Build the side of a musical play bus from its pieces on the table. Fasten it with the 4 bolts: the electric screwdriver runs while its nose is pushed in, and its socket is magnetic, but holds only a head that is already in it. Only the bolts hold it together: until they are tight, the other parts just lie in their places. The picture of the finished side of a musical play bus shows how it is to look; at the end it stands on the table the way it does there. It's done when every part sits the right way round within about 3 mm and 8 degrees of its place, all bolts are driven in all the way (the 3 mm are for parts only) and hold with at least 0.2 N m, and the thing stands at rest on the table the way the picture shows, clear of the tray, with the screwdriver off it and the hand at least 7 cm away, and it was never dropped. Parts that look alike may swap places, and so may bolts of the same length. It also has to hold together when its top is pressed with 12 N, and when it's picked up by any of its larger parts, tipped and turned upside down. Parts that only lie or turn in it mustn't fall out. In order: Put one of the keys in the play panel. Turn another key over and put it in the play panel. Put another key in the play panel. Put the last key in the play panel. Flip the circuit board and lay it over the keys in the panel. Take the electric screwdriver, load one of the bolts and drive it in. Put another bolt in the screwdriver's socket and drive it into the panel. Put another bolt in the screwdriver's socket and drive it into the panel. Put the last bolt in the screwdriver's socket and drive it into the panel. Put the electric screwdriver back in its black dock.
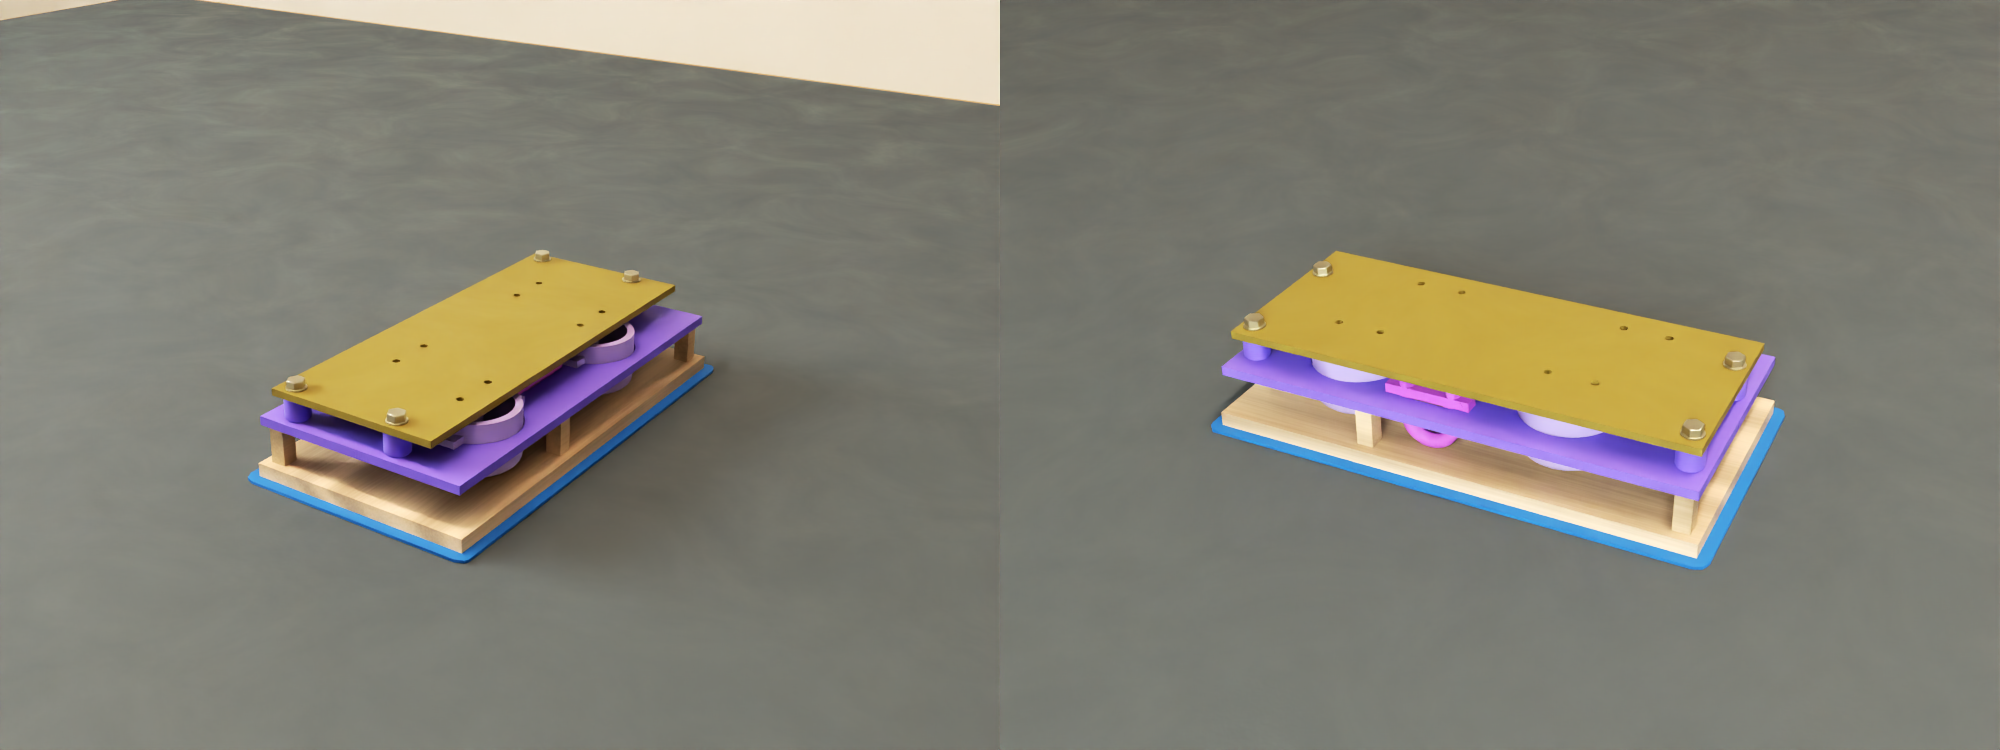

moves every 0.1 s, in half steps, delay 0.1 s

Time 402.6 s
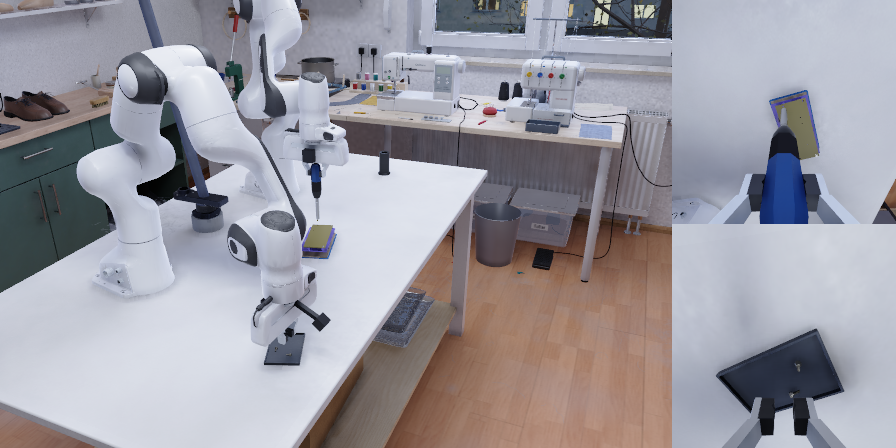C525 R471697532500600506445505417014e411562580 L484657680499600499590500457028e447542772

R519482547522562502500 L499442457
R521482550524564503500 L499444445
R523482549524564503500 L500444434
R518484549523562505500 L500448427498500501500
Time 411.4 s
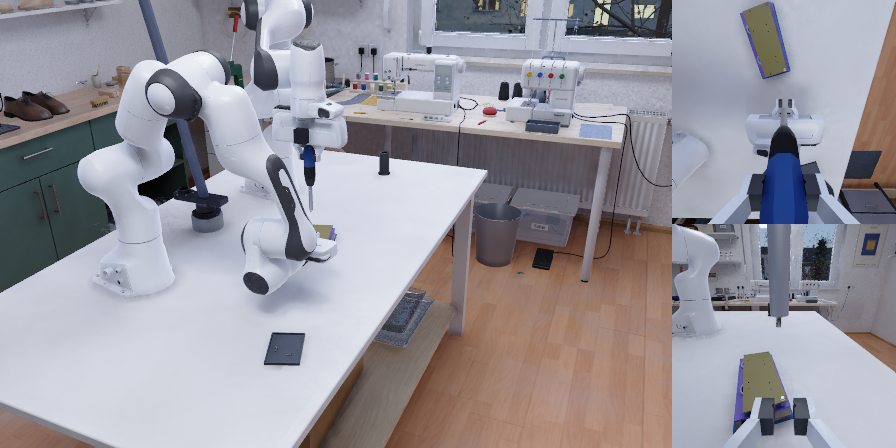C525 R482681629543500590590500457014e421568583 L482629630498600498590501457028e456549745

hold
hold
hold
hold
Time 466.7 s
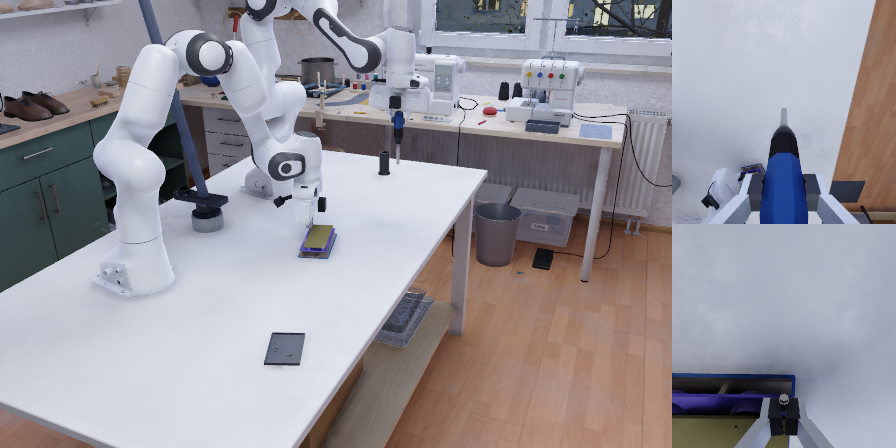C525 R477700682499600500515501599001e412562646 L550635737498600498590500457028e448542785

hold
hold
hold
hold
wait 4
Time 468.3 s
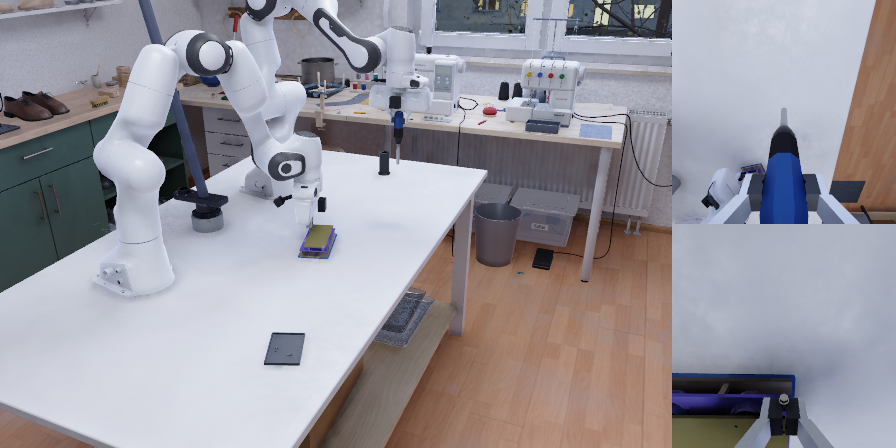C525 R477700682499600500515501599001e412562646 L550635737498600498590500457028e448542785

hold
hold
hold
hold
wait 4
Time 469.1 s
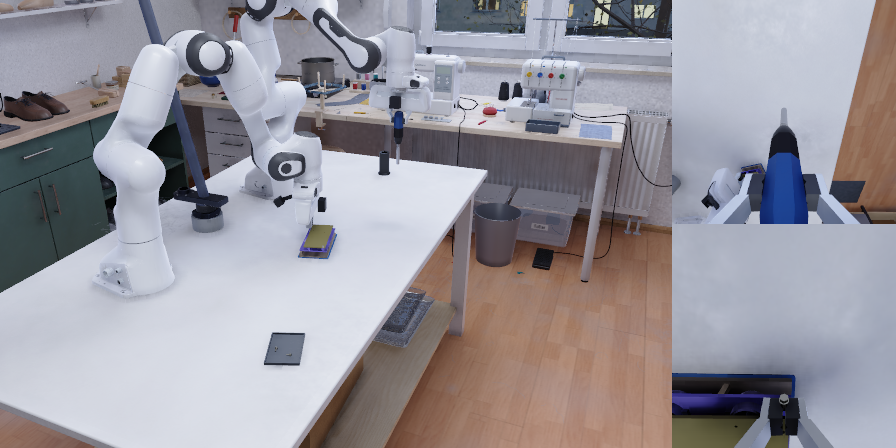C525 R477700682499600500515501599001e412562646 L550635737498600498590500457028e448542785

hold
hold
hold
hold
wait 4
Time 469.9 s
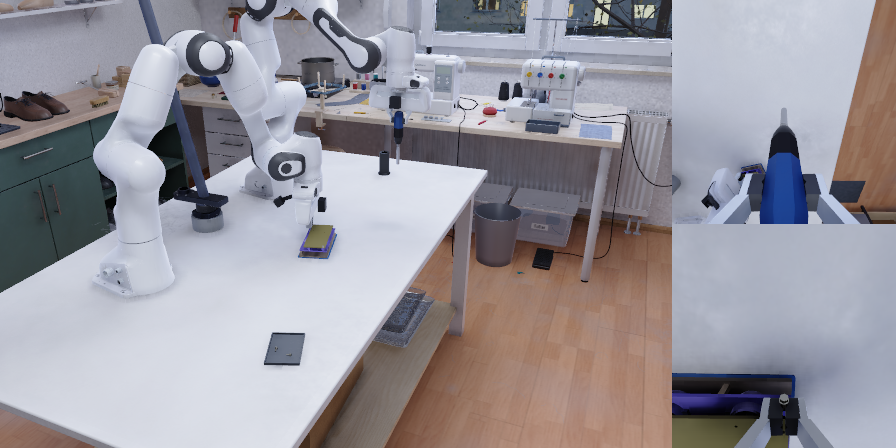C525 R477700682499600500515501599001e412562646 L550635737498600498590500457028e448542785

hold
hold
hold
hold
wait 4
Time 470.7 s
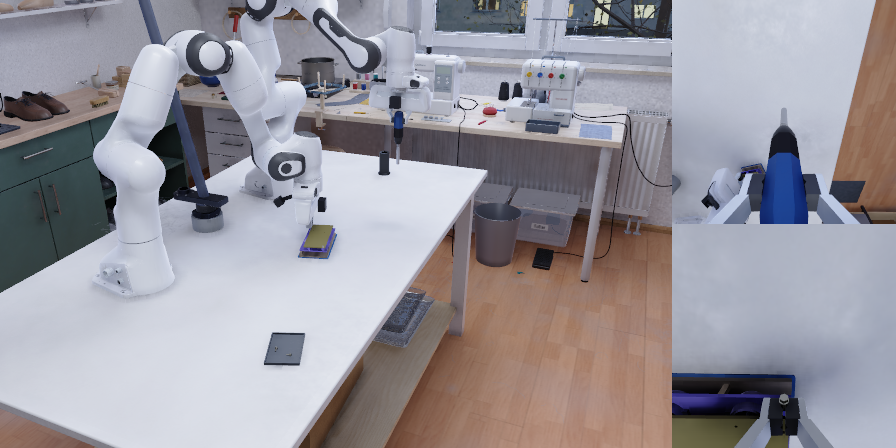C525 R477700682499600500515501599001e412562646 L550635737498600498590500457028e448542785

hold
hold
hold
hold
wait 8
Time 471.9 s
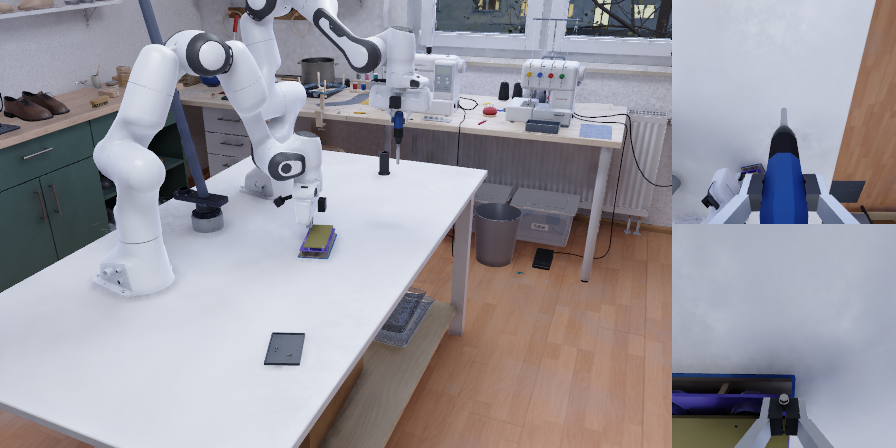C525 R477700682499600500515501599001e412562646 L550635737498600498590500457028e448542785

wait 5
R505500497
R507500496
hold
hold
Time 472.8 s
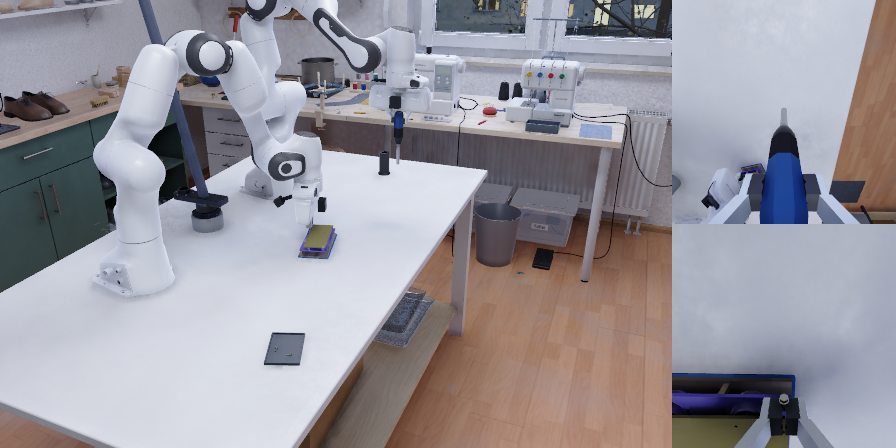C525 R477700682499600500515501599001e412562646 L550635737498600498590500457028e448542785

hold
hold
hold
hold
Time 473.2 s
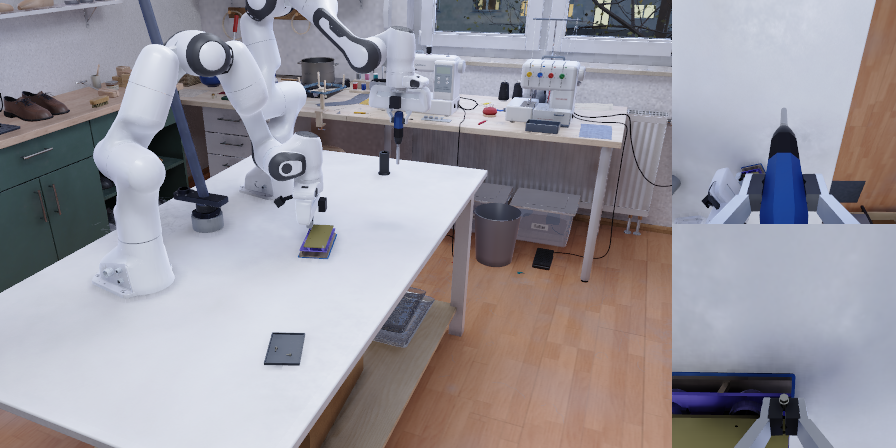C525 R478700682499600500515501599001e412562646 L550635737498600498590500457028e448542785

hold
hold
hold
hold
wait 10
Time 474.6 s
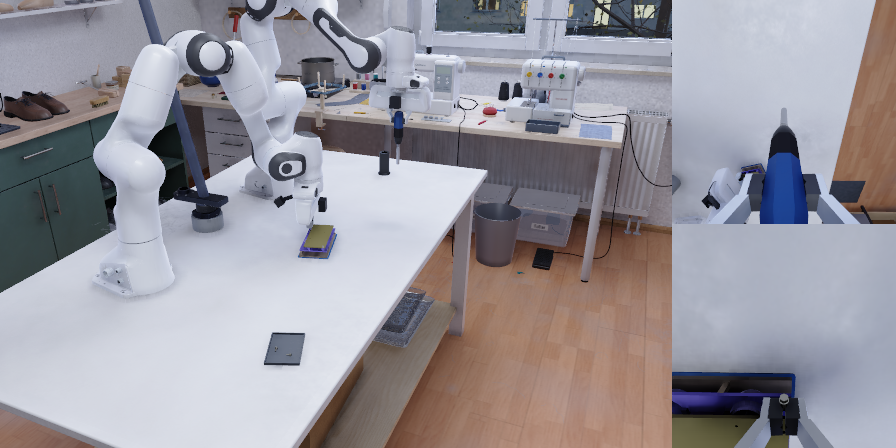C525 R478700682499600500515501599001e412562646 L550635737498600498590500457028e448542785

hold
hold
hold
hold
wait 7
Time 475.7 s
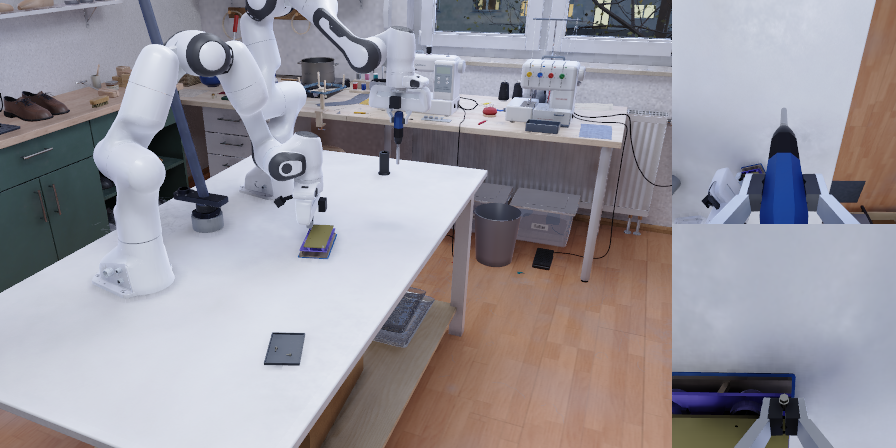C525 R478700682499600500515501599001e412562646 L550635737498600498590500457028e448542785

hold
hold
hold
hold
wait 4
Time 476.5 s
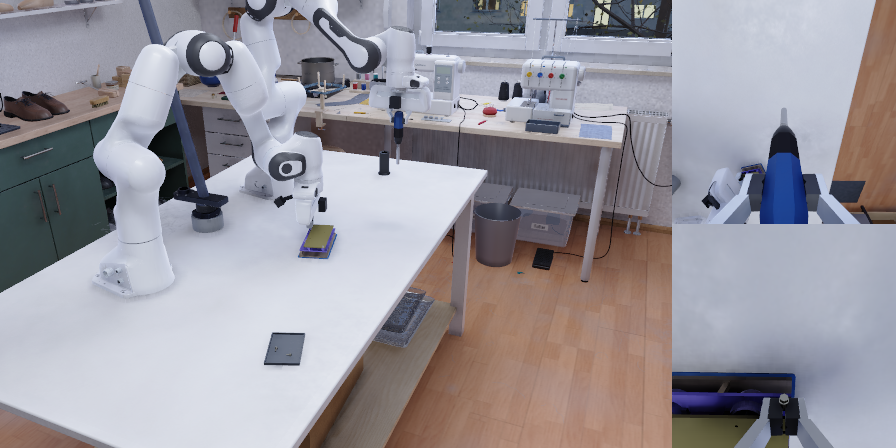C525 R478700682499600500515501599001e412562646 L550635737498600498590500457028e448542785

hold
hold
hold
hold
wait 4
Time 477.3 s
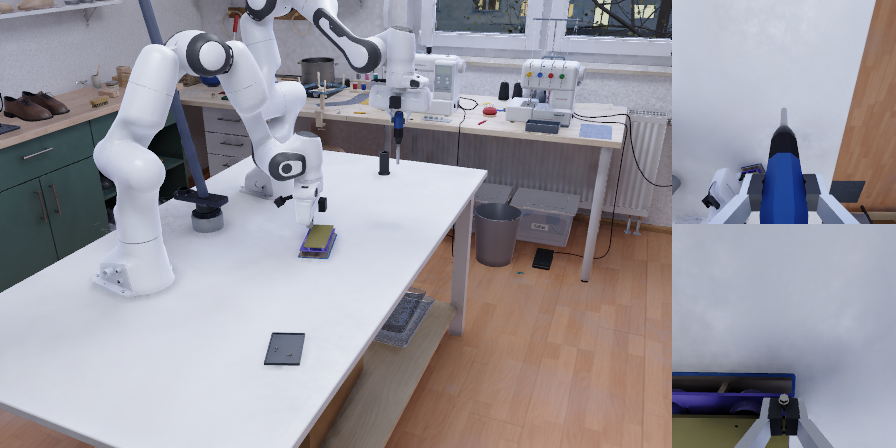C525 R478700682499600500515501599001e412562646 L550635737498600498590500457028e448542785

hold
hold
hold
hold
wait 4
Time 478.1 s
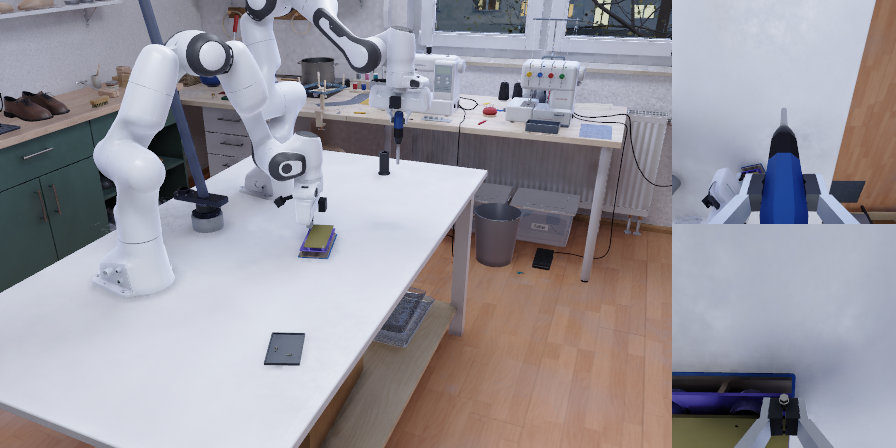C525 R478700682499600500515501599001e412562646 L550635737498600498590500457028e448542785

hold
hold
hold
hold
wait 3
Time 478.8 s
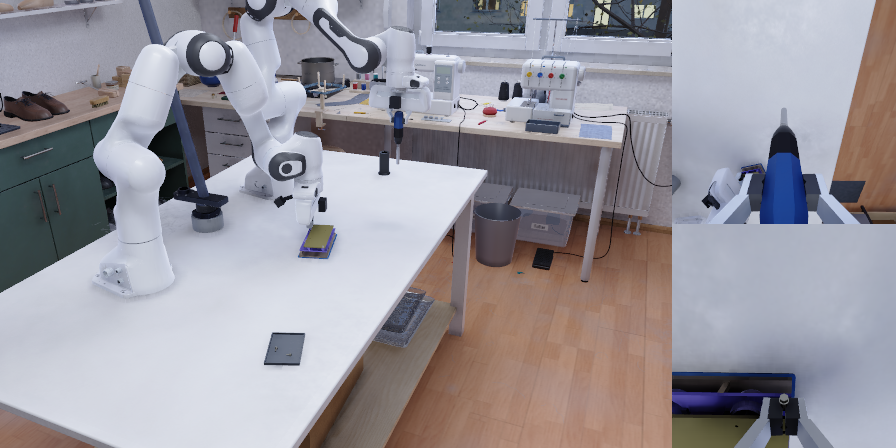C525 R478700682499600500515501599001e412562646 L550635737498600498590500457028e448542785

hold
hold
hold
hold
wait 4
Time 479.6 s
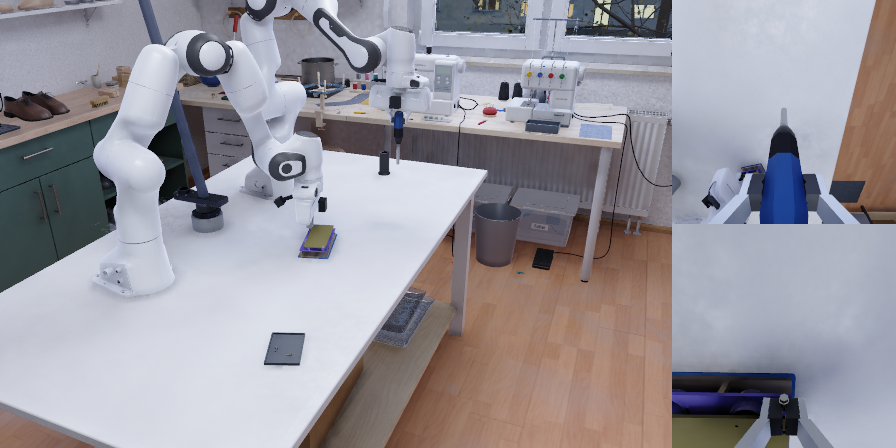C525 R478700682499600500515501599001e412562646 L550635737498600498590500457028e448542785

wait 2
R501500497
R497500499
R493500499
R489500501
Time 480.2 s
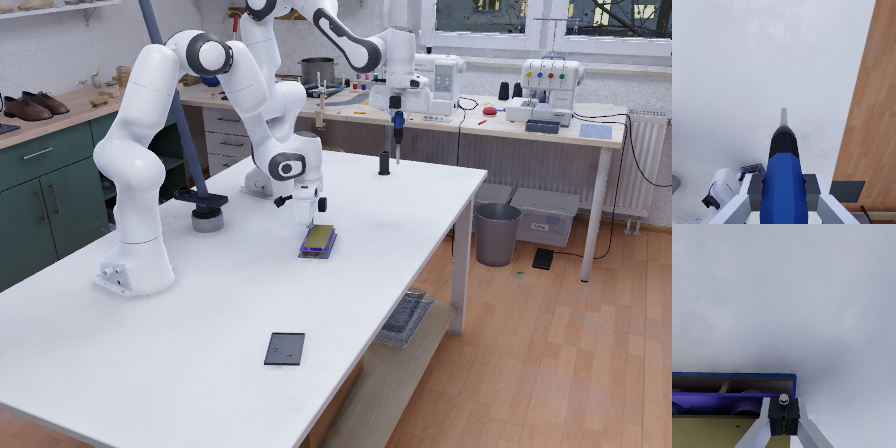C525 R478700682499600500516501599001e412562646 L550635737498600498590500457028e448542785

R489500501
R494494501
R496484500
R498478501
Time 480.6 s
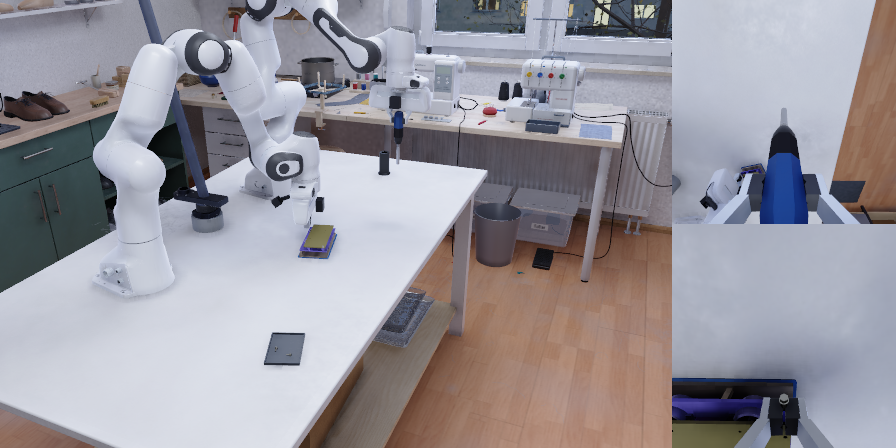C525 R476699682499600500515501599001e411561646 L550635737498600498590500457028e448542785

R500480500
R499488498
R499494498
R500498500
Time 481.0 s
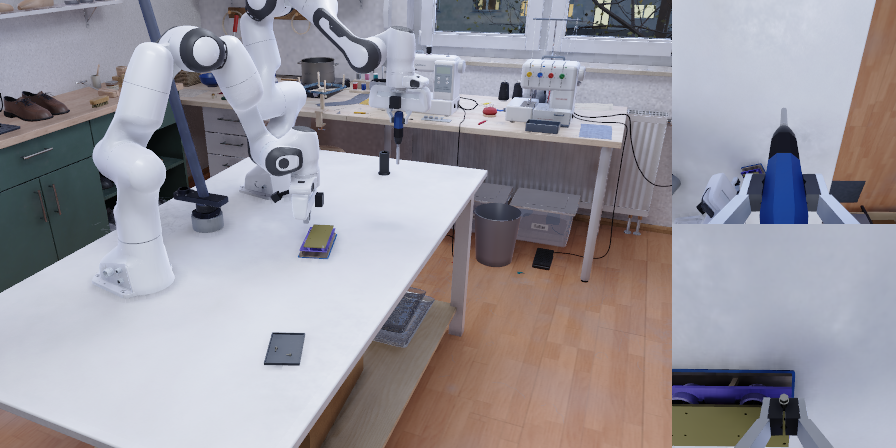C525 R475696682499600500516501599001e409559645 L550635738498600498590500457028e448542785

hold
hold
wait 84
R500498500 L501498497
R500492500 L499496489
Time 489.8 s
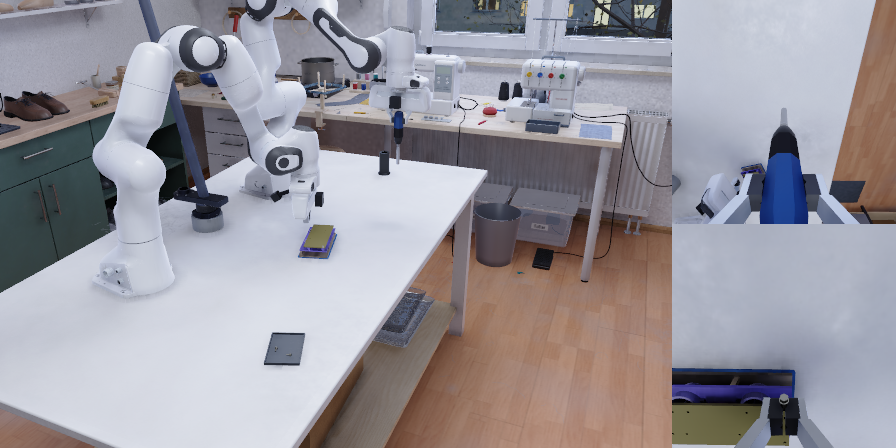C525 R475695682499600499516501599001e409559645 L550635737498600498590500457028e448542785

R501486497502502499500 L498492476
R503480494506506499500 L495490462
R506476485511514499500 L493488447
R508470477518522495500 L488484429
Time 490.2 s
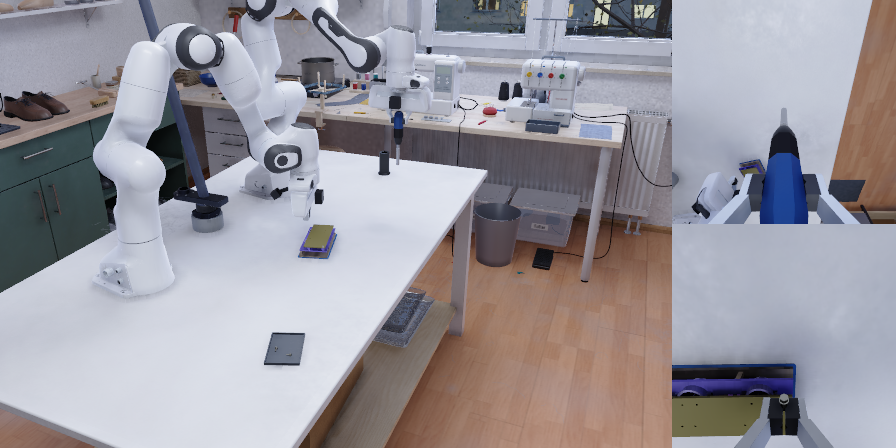C525 R476692681500600502519498598001e408558643 L550634731498600498591501457028e449542784

R509470470525530495500 L483480411
R513474461531536494500 L480480401
R513478454537542496500 L475484402
R511484450539544497500 L475488409
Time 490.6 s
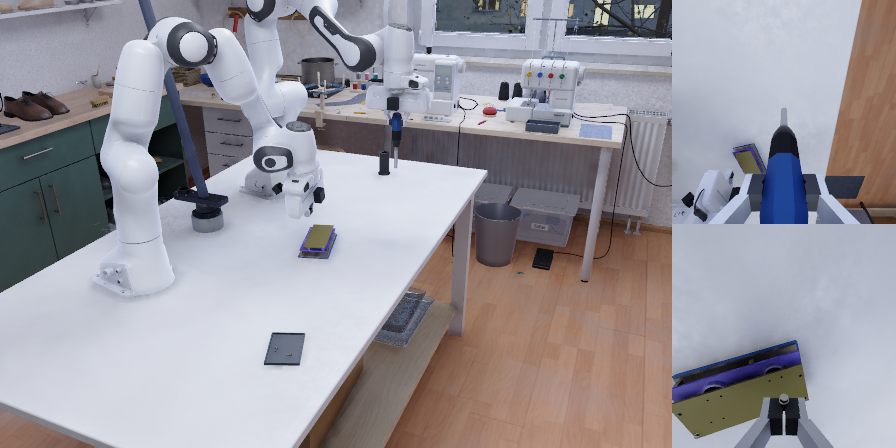C525 R478686674507597522540478589001e406553635 L546630713498600498591501458028e452542779

R513486449540544498500e513494438 L473490414
R511490446543544504500 L468490413
R510490444548544508500 L461490405
R511490446554542511500 L456492401
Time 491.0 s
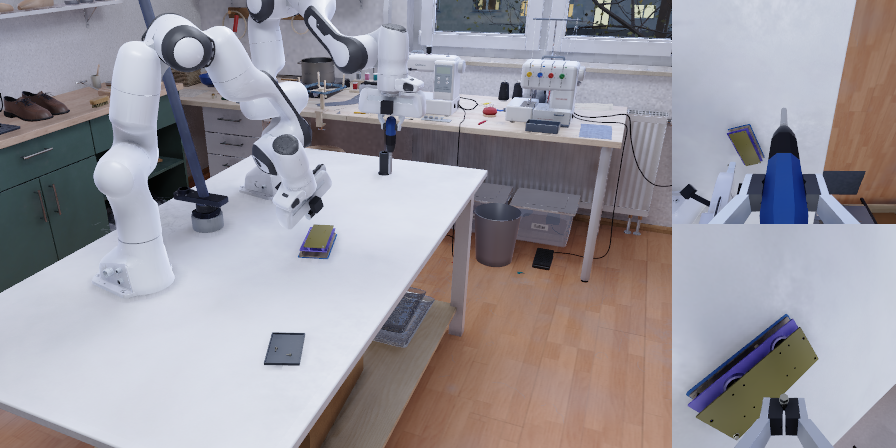C525 R480683663519587546565454560001e407552622 L539628694498600498591501458028e454542773

R511490446555540513500 L452496401
R507490443556538515500 L447498404
R505492443558536518500 L442498408
R503494443561532519500 L439498415
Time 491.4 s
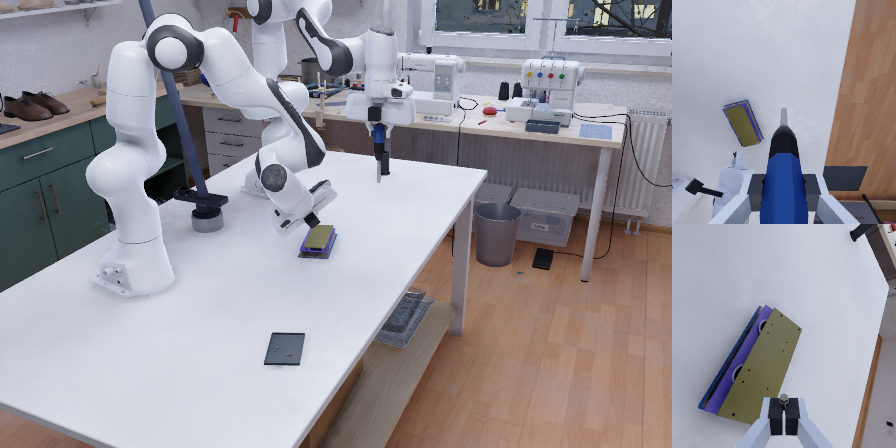C525 R482681651530566569582445518001e406551614 L529628673498600498591501458028e457543765

R501496444562528521500 L438498420
R499500444564524524500e530528426 L434502422
R497500445562520525500 L429504421
R494502448562516525500 L424506421
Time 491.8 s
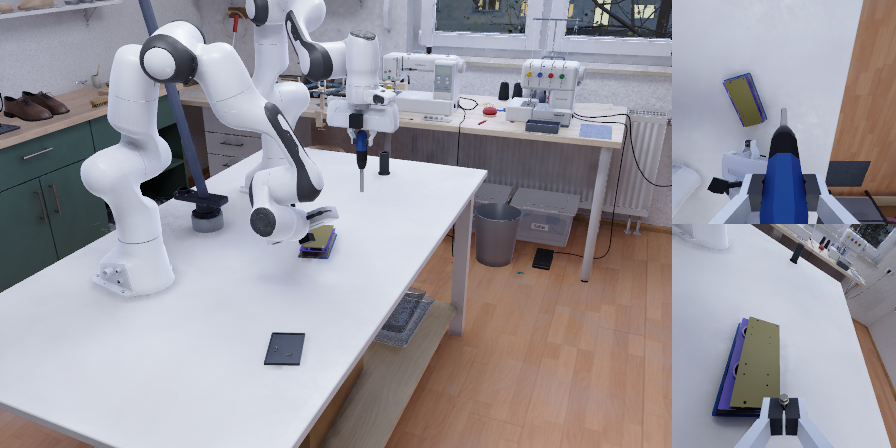C525 R482680640538538584589461478001e410554602 L515628656498600498591501458028e457544759

R494504453556512524500 L423506424
R496506459553508521500 L423508431
R499504469545506519500 L424510437
R499504482536504515500 L426512440
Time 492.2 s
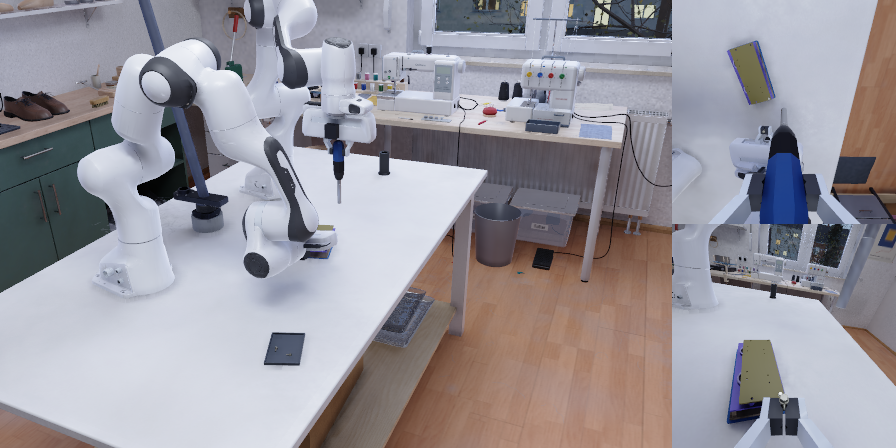C525 R482681631542511590591488460001e417562587 L499630641498600498591501458028e458547751

R502504492524502510500 L428516444
R503504498515500506500 L437522453498502501500
R502502503 L452524463
R500500504 L470524478
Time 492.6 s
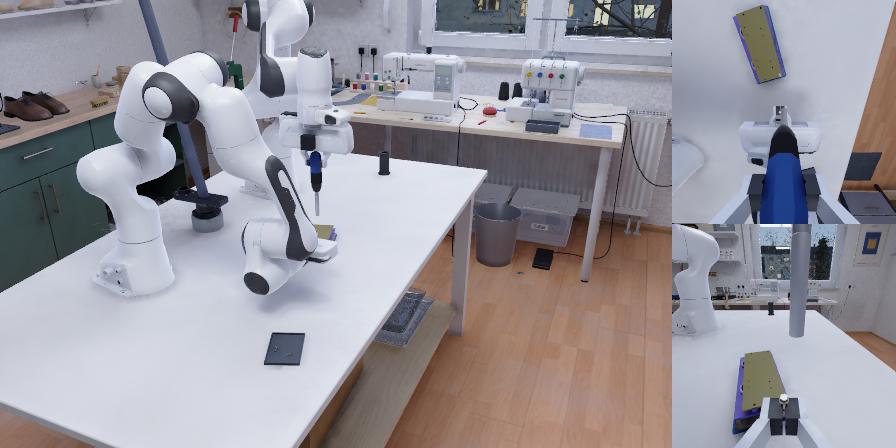C525 R482682629542500591591501458001e420568580 L485634630498600498590501457028e457549744

L481520486
L492514493
L497512499
hold
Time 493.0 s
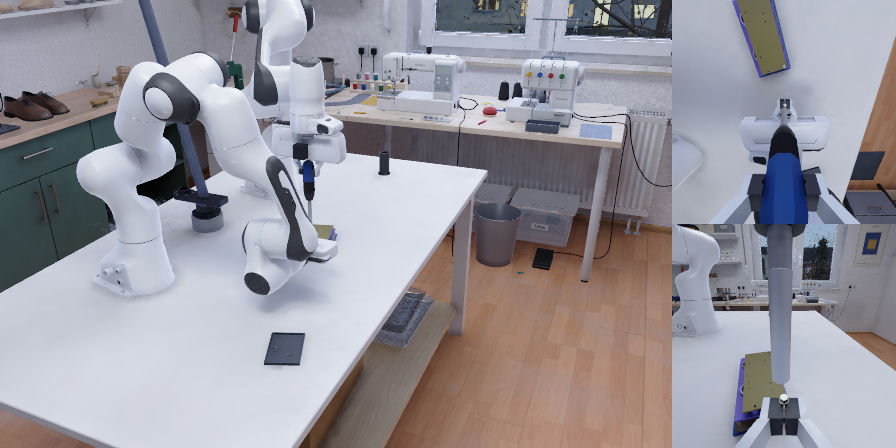C525 R482681629542500591591500458001e420569580 L481638627498600498590501457028e457551741

L502500499
hold
hold
hold
hold
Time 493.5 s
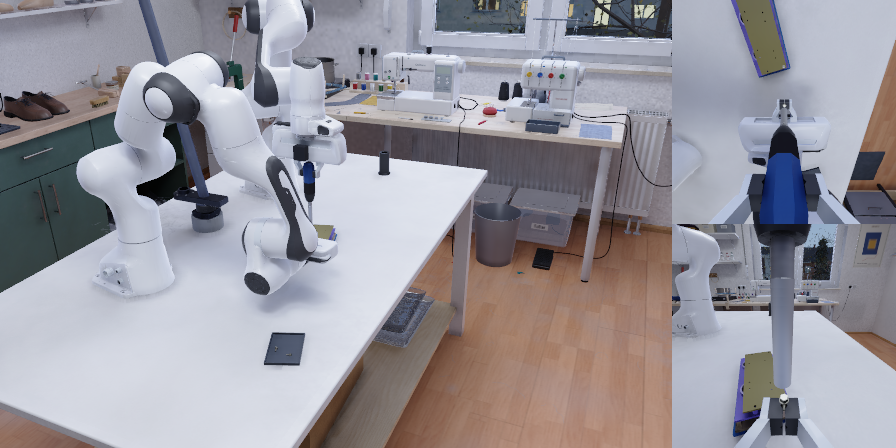C525 R482681629542500591591500458001e420569580 L481639627498600498590501457028e458551740

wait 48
L501504502
L501510502
L504516503
L504516503
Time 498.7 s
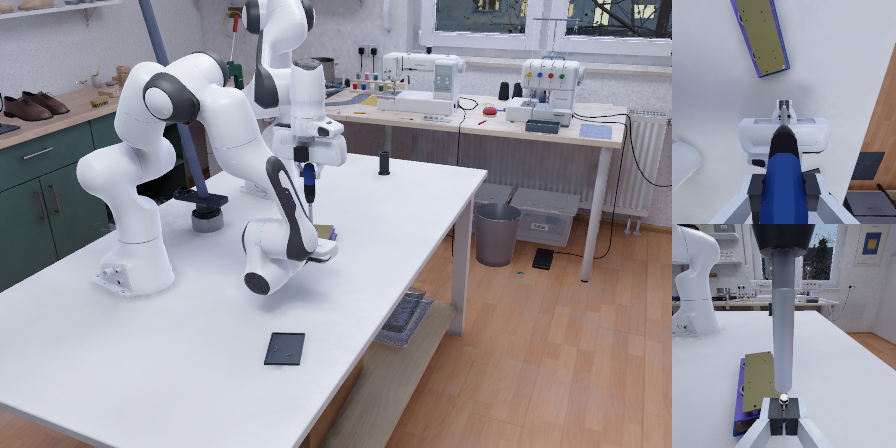C525 R482681629542500591591500458001e420569580 L482640627498600498590501457028e458551740

L501514502500498500500
L500508500
L500506500
L500506500
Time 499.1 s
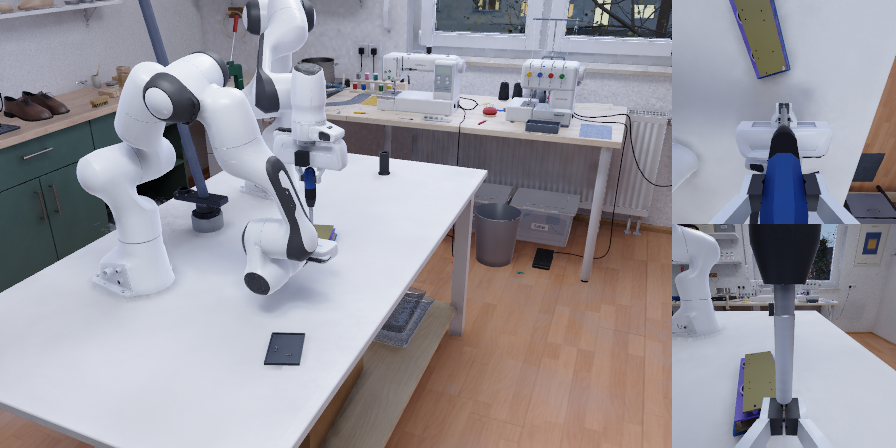C525 R482682629542500591591500458001e420569580 L482643628498600498591501458028e458551739

L500508500
L500506500
L500508500
L500510500
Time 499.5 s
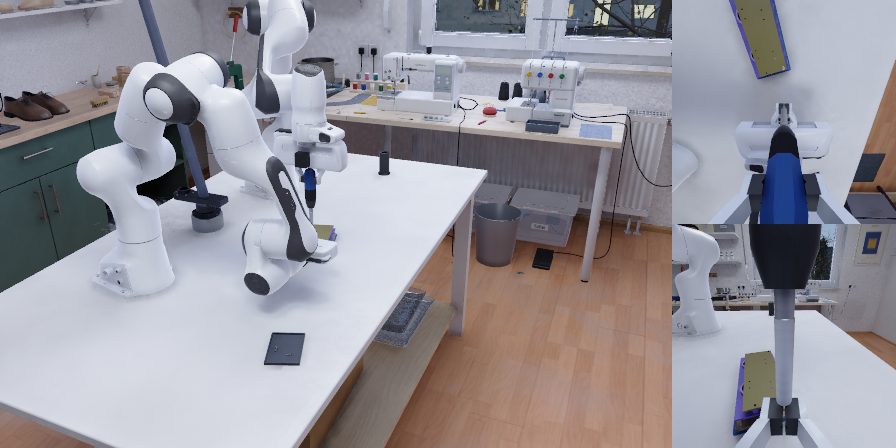C525 R482682629542500591591501458001e421569580 L482644628498600498591501458028e458552739

hold
hold
hold
hold
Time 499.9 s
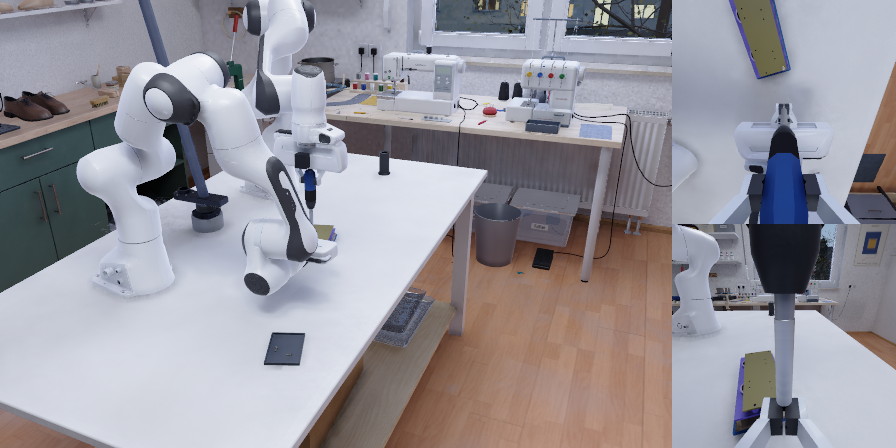C525 R482682629542500591591501458001e421569580 L482644628498600498591501458028e458552739

hold
hold
hold
L500502500
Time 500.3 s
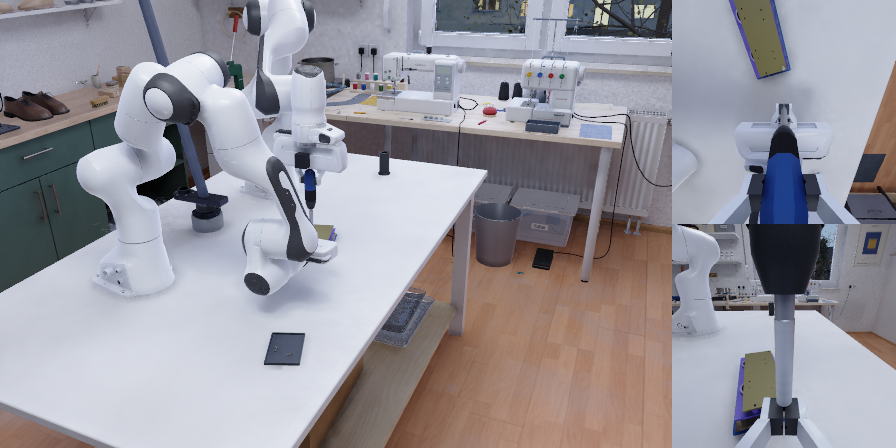C525 R482682629542500591591501458001e421569580 L482644628498600498591501458028e458552739

L500498500
L500496500
hold
hold
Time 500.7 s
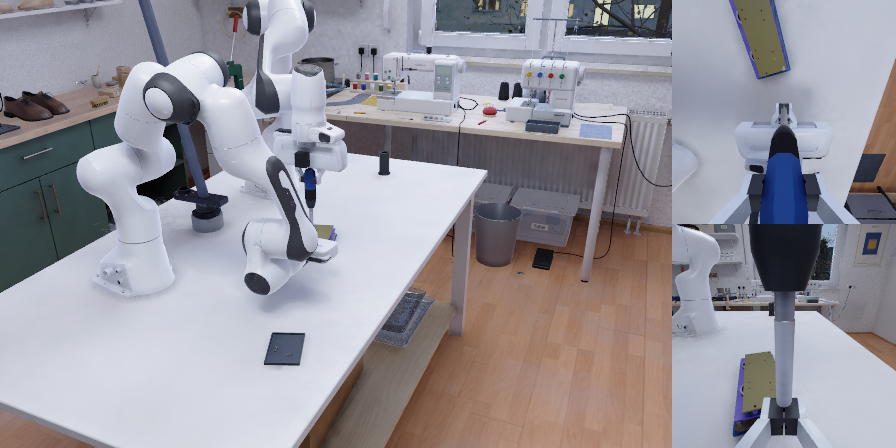C525 R482681629542500591591500458001e420569580 L482644628498600498591501458028e458552739

hold
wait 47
R500500500500500500519
hold
hold
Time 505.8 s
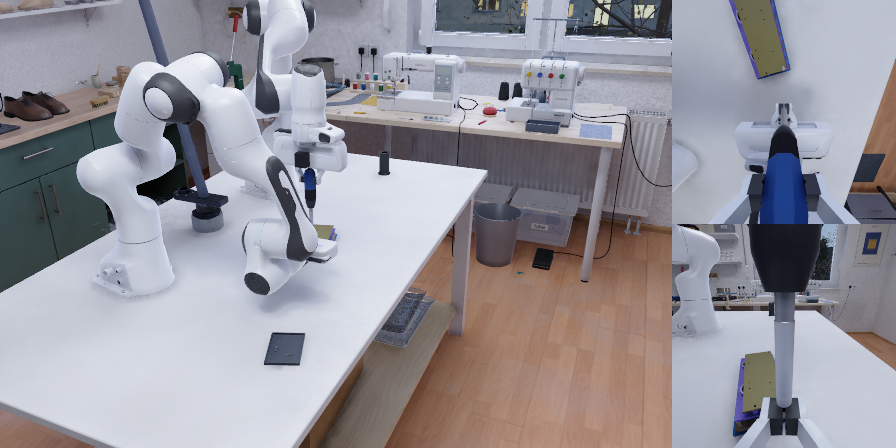C525 R482681629542500591591501458009e420569580 L482644628498600498591501458028e458552739

hold
L500498504
L503496510
L508496518
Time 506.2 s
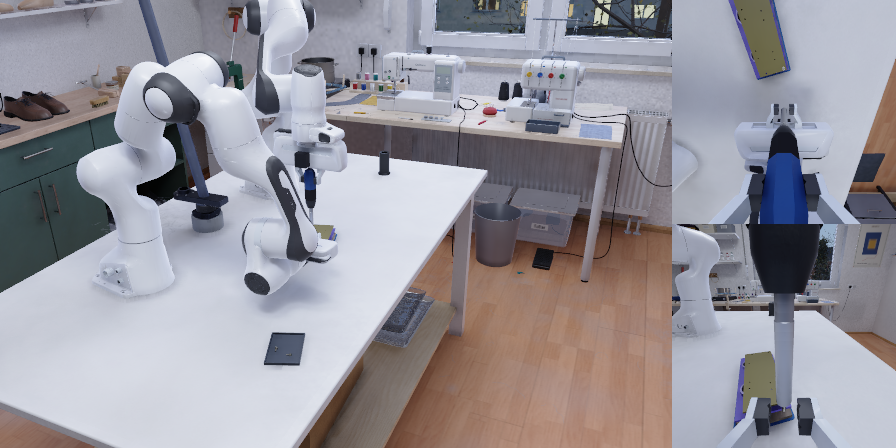C525 R482681629542500591591501458020e420569580 L482644628498600498591501458028e458551739

L509498534
L510504551
L508510569
L507516583
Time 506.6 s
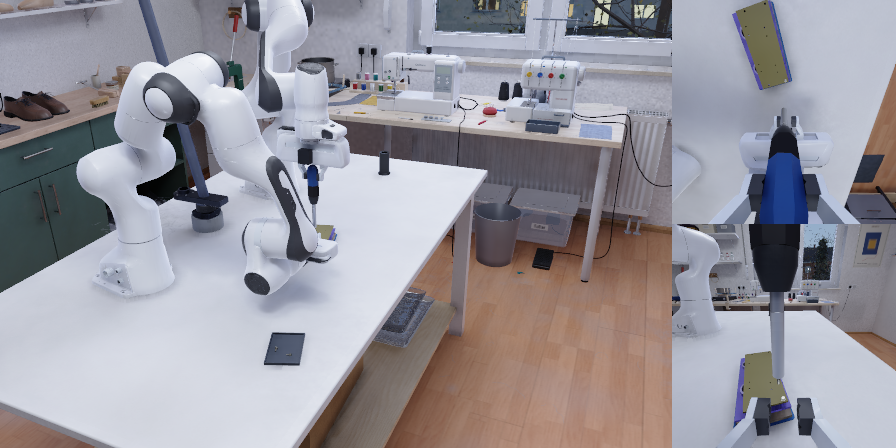C525 R482681629542500591591501458020e420569580 L484644636498600497591500457028e457549744

L503520588
L501522589
L500522587
L501520584
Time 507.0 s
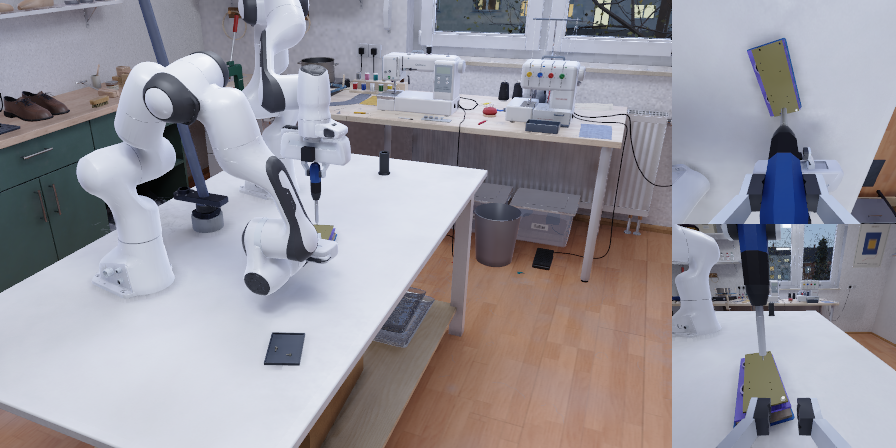C525 R482681629542500591591501458020e420569580 L485649655498600497591500458028e453545756

L499522585
L501522584
L500522578
L501522564
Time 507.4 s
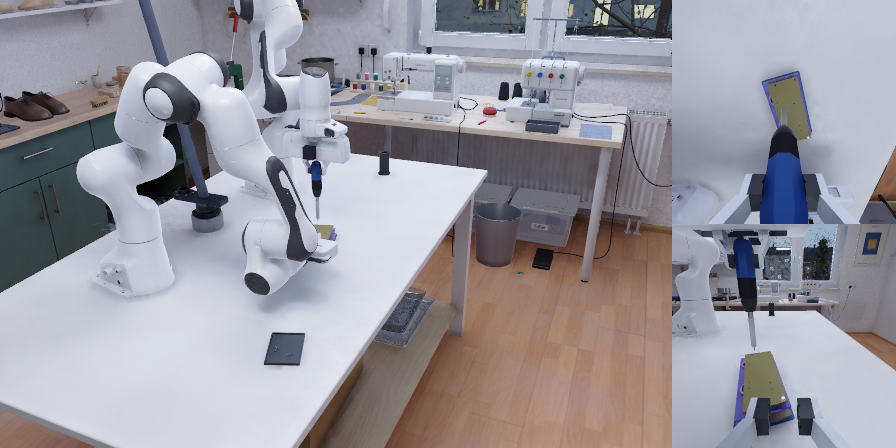C525 R482681629542500591591500458020e420569580 L485654673498600497591500458028e448542768

L500524541
L501522522
L499516507
L499508503
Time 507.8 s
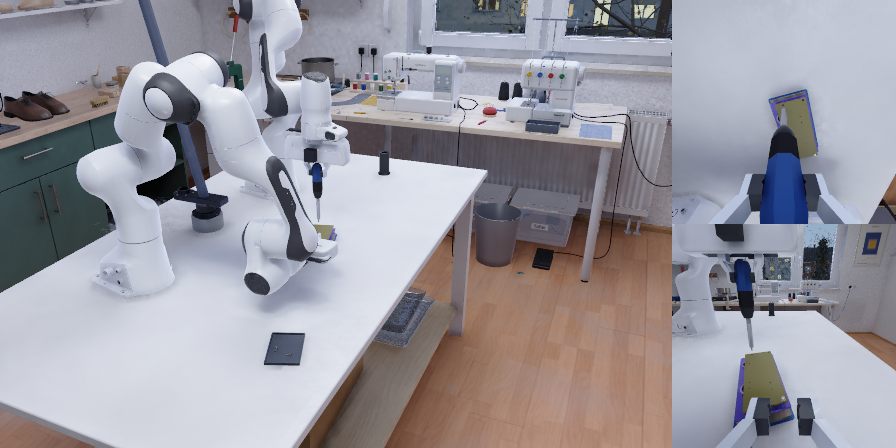C525 R482681629542500591591501458020e420569580 L485659681498600497591500458028e446542772

hold
L500500500
hold
hold
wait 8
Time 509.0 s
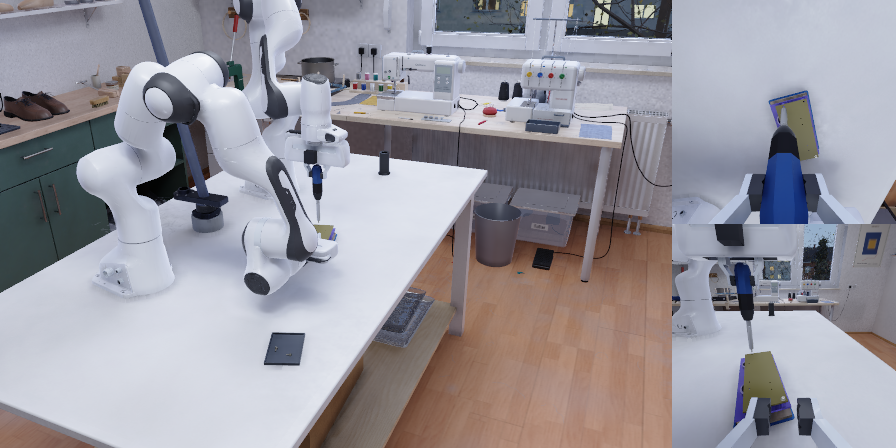C525 R482681629542500591591501458020e420569580 L485660681498600498591501458028e447542771

hold
hold
hold
hold
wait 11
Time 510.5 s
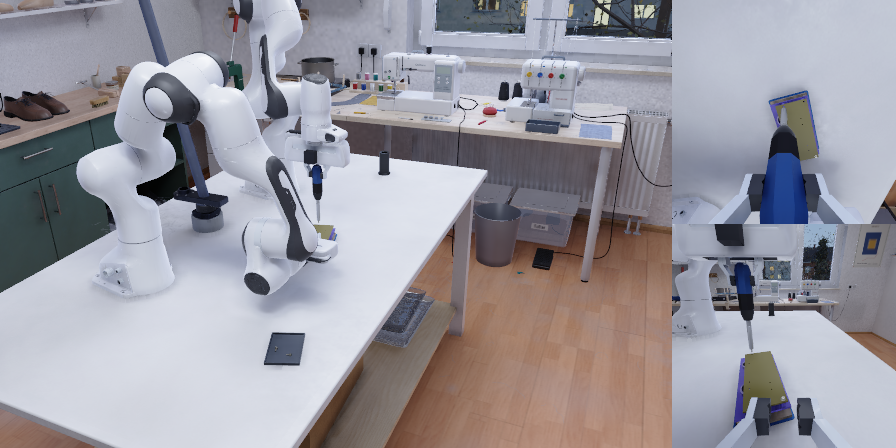C525 R482681629542500591591501458020e420569580 L485660681498600498591501458028e447542771

hold
hold
hold
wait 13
L500500500
